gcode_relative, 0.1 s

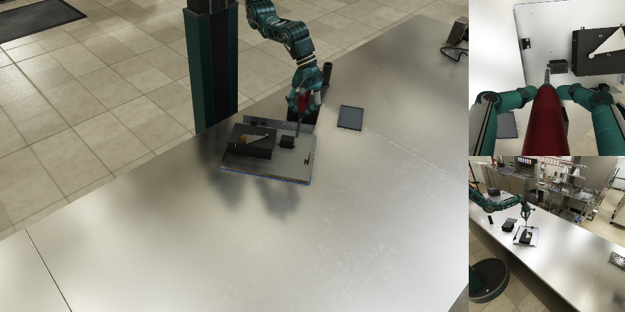R 565 -172 199, -2 -1 -100, -100 1 2, 28, tips 0 -23 151, 20 11 152, -19 11 152. Base. Camera 1154 -1002 932, -54 48 -69, 67 74 0

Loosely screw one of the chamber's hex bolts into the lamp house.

G91 G1 X-0.2 Y-0.1 Z-5.7 A0.0 B0.0 C0.0 S13.7
M100 (middle) 0.0 0.0 -1.0
